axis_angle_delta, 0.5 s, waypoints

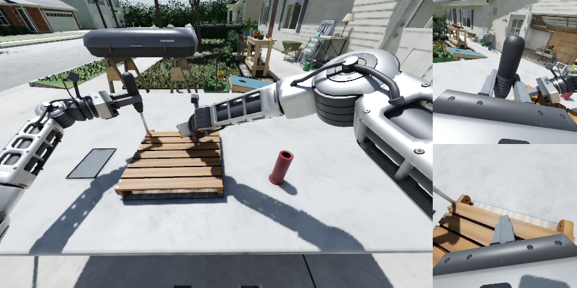R 611 112 69, 66 41 -63, 53 -85 0, 0. L 619 279 207, 65 -76 -1, -76 -65 0, 34. Base. Head 0 40. Camera 123 0 406, 77 0 -64, 0 -100 0

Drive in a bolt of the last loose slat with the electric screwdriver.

right position: -0.1 0.0 -0.6; rotation: -0.61 0.79 0.06 1.1; gripper: 0.0
left position: 0.1 0.0 -0.8; rotation: 0.48 0.87 -0.15 0.9; gripper: 2.4
base: 0.0 0.0 0.0
head: 0.1 0.0
